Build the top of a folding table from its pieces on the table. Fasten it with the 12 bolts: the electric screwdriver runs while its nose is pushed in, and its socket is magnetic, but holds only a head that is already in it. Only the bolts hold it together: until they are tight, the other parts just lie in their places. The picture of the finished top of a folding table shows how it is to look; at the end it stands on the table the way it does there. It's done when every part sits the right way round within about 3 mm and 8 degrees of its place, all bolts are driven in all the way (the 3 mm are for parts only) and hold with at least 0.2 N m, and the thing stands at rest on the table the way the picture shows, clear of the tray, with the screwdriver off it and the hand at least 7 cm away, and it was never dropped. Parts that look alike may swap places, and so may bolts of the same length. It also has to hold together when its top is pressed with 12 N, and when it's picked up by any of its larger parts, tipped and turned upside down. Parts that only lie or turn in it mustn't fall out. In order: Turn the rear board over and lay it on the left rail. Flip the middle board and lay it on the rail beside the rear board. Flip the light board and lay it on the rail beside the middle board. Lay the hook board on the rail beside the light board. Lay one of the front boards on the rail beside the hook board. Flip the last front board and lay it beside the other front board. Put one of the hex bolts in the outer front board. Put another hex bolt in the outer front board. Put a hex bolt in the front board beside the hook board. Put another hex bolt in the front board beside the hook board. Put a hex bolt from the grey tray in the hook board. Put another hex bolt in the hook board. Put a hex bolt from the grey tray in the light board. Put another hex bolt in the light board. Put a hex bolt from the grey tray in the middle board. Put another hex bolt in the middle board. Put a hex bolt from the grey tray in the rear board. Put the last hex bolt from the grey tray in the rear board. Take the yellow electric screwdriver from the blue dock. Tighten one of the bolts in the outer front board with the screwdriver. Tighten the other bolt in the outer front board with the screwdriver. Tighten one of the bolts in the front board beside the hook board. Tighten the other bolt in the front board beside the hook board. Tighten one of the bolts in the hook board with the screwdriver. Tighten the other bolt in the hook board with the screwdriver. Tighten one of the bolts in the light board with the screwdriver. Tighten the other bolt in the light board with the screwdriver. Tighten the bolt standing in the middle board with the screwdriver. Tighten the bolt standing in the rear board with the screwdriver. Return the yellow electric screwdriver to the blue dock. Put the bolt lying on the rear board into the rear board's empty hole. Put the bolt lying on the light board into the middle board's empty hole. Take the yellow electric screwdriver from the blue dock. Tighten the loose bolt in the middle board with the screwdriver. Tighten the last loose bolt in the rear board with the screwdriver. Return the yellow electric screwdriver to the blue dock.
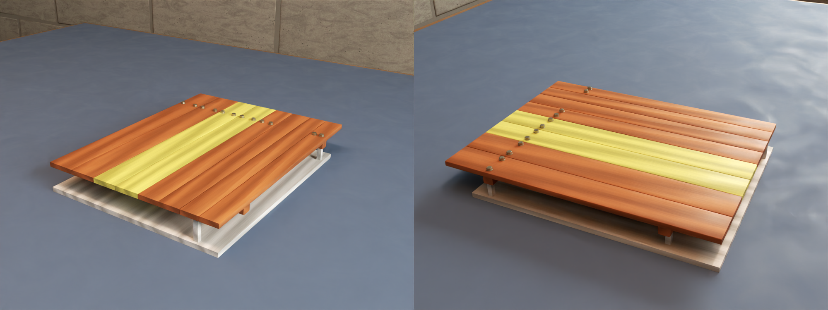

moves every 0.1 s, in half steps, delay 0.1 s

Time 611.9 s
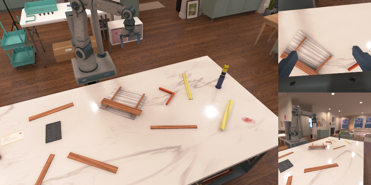C545 R481677546500600500593500537110e397613574

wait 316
R500498500
R500490500e500490500
R500476500e500476500
R500464500e500462500
R498454499e500452500
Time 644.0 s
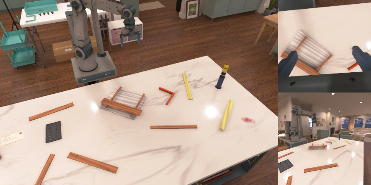C545 R481674546500600500593500537110e397611574

R500444500e500442500
R500436500e500434500
R500432500e500424500
R500428500e500412500
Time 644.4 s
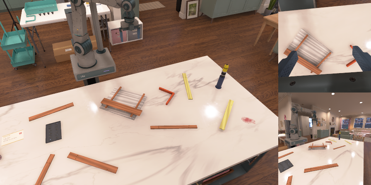C545 R481663546500600500593500537110e397601574

R500428500e502402499
R500430500e502394499
R500436500e502390499
R500444500e502388499
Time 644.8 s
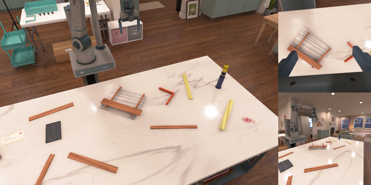C545 R481648546500600500593500537110e397591574

R500452500e502390499
R501462498e502398499
R501476498e502412499
R500490500e502430499
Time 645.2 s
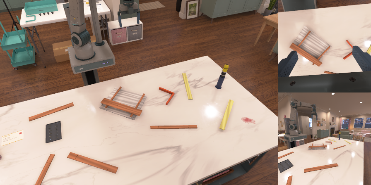C545 R481637546500600500593500537110e397581574

Re502450499
hold
hold
hold
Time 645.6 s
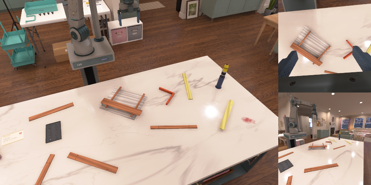C545 R481636546500600500593500537110e398572574

hold
hold
R501498498
R507502492
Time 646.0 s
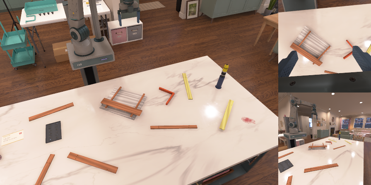C545 R481636546500600500593500537110e397573574

R515508477
R526516460502500499500
R538522442
R545532424502500499500
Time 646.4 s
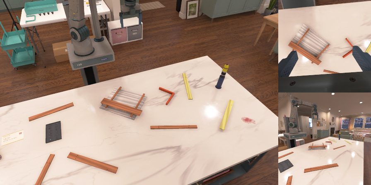C545 R485638540501600501593499537110e401574572

R550542408502500499500
R550552394503502497500
R546562384
R540572376
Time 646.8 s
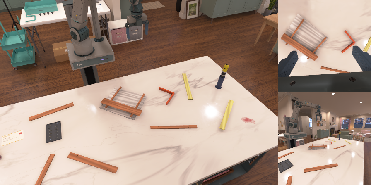C545 R495648520502600503593497536110e414579560

R533580372
R525586370
R516588375496500499500e556562431
R506586385496500501500
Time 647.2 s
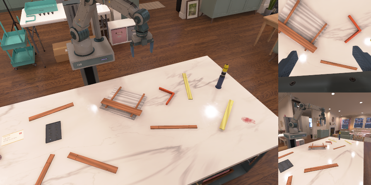C545 R502665494502600503593497536110e428590544

R500580400
R496572413496500501500
R493560431
R494544450
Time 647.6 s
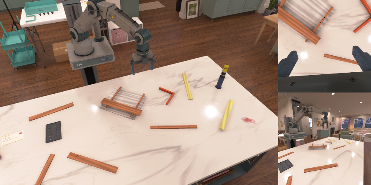C545 R501681474500600501593499536110e436603531

R494528469498498501500
R496512486
hold
R500498500
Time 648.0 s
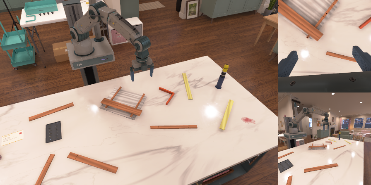C545 R501686468500600500593500537110e438609527

hold
hold
hold
hold
hold
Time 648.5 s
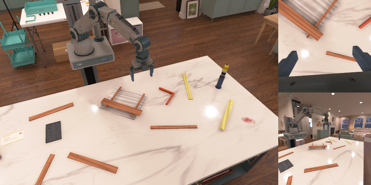C545 R501686468500600500593500537110e438608527

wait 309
B502500500
B511500500
B525500500
B541500500
B552500499
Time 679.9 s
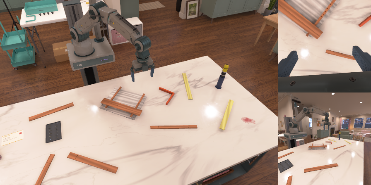C545 R502686465500600499593500537110e440608523

R499502496 B558500499
B558500499
B552500499
B541500499
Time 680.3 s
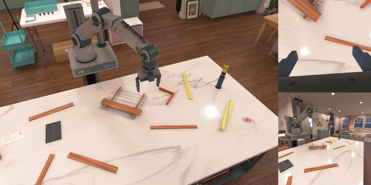C545 R510686442500600500593500537110e448608501

R500498506 B527500500
R500496506
hold
hold
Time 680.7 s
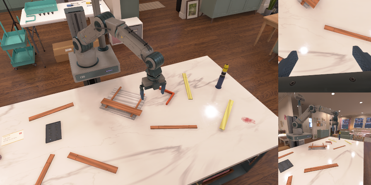C545 R515686430500600500593500537110e452608490

hold
hold
hold
hold
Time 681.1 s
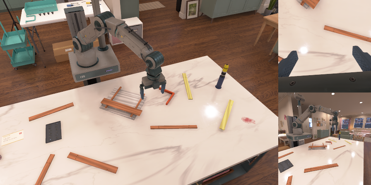C545 R515686431500600500593500537110e452608490

hold
hold
hold
hold
hold
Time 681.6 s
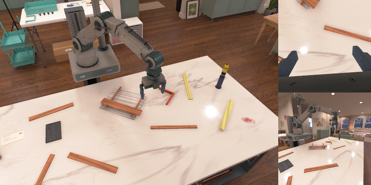C545 R515686431500600500593500537110e452608490

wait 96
R500494500
R498482499
R498476499500494500488
R500484500500484500500
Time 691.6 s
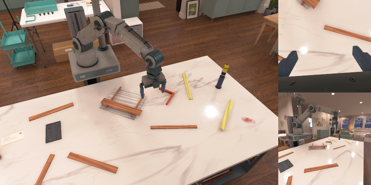C545 R515684431500600500593500537110e452608490

R502510501500474500490
R504542501500468500500
R504566501500466500494
R504576501500464500500
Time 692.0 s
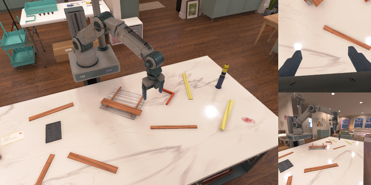C545 R515688431500600500584500554086e452609489

R504578499500464500494
R502578499500464500500
R501576498500464500494
R501574498500464500500
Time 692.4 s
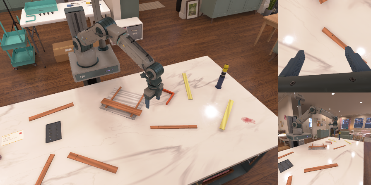C545 R516704431500600500567500574074e453614486

R501574498500464500495
R504576499501464498500
R504576499501464498494
R504576501500464500500
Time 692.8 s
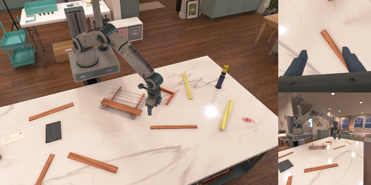C545 R516720431500600500545500589063e455621481

R504578501500462500494
R504576501498462499500
R502576501498464499492
R502574501500466500500
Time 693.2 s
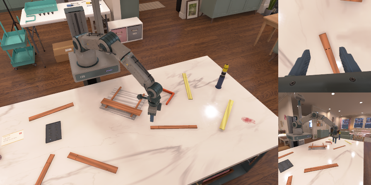C545 R517736431500600500519500598049e457631477

R502570501500468500500
R502554501500474500500
R502534501501484498500
hold
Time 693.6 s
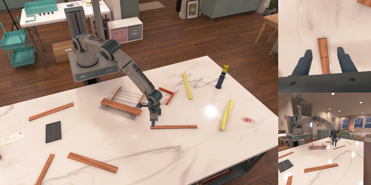C545 R518749431500600500498500600050e459641474

R498504499
R500500500
hold
hold
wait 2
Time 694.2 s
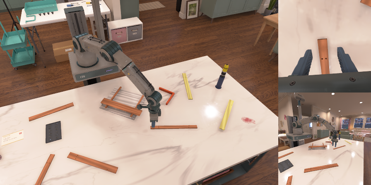C545 R518751431500600501497499600050e459642473

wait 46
R500500500500500500495
R500508500
R501518498499500502484
R499532496
R500540494
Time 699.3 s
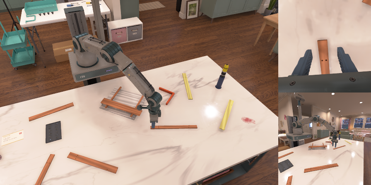C545 R518753431500600500497500600050e459644473

R497538495
R501526498
R500518500
R502514501
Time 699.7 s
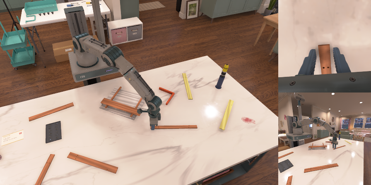C545 R517760430500600500497500600034e460650473

R501510498
R500506500
hold
hold
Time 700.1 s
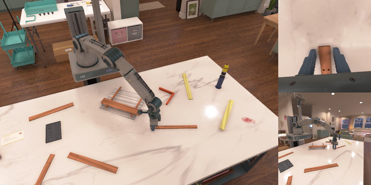C545 R518762430500600500497500600034e461652472

hold
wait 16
R500498500500502500497
R500498500500502500496
hold
